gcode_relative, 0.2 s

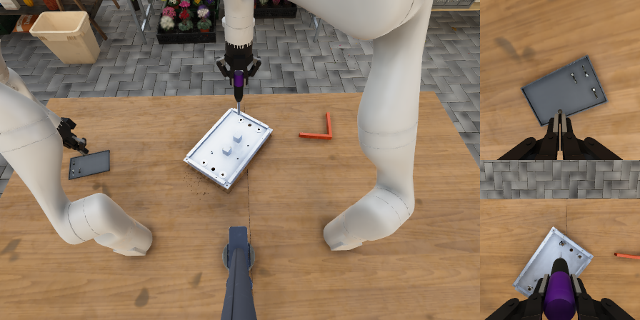R 500 -12 277, 2 1 -100, 0 -100 -1, 31. L 376 570 73, -1 -12 -99, 21 97 -12, 2. Camera -94 -2 808, 49 -1 -87, -2 -100 0

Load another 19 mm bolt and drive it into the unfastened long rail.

T1 G91 G1 X-25.0 Y25.8 Z23.6 A0.0 B0.0 C0.0 S0.5
T2 G91 G1 X4.4 Y-23.2 Z2.6 A-3.9 B-2.6 C-13.5 S0.0
